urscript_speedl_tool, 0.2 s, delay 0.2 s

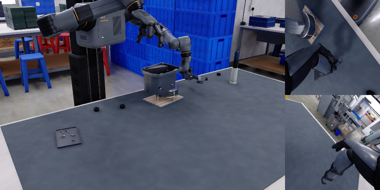R 29 224 1116, 0 100 0, 79 0 -61, 96, tips 17 -13 122, 29 106 123, 6 107 125, -13 41 67. L 306 539 1596, 60 76 25, 52 -61 60, 5, tips 17 -37 123, 25 -58 124, 6 -59 124, -14 -43 56. Base. Camera 613, 0 39 92, 100 0 0

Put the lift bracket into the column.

speedl(in_tool([0.000, 0.000, 0.000, 0.00, 0.00, 0.00]), a=5) # right
rq_move(0) # right
set_thumb([0.000, 0.000, 0.000]) # right
set_index([0.000, 0.000, 0.000]) # right
set_middle([0.000, 0.000, 0.000]) # right
set_ring([0.000, 0.000, 0.000]) # right
speedl(in_tool([-0.028, 0.028, -0.044, -0.32, -0.50, 0.37]), a=5) # left
rq_move(255) # left
set_thumb([0.000, 0.000, 0.000]) # left
set_index([0.000, 0.000, 0.000]) # left
set_middle([0.000, 0.000, 0.000]) # left
set_ring([0.000, 0.000, 0.000]) # left
set_base([0.000, 0.000, 0.00])
